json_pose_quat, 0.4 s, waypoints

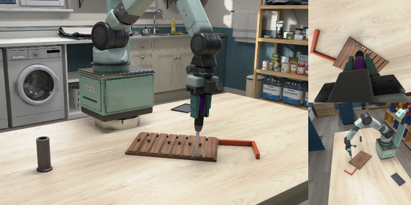R 502 -1 920, -2 -5 -100, -7 -100 5, 35. Camera 1345 -840 1243, -77 59 -24, 61 79 1
{"arm": {"position": [0.502, -0.001, 0.920], "rotation": [0.024, 0.999, -0.034, -0.009], "gripper": 0.035}}

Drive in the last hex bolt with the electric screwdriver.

{"arm": {"position": [0.514, 0.034, 0.915], "rotation": [0.140, 0.988, -0.034, -0.048], "gripper": 0.000}}
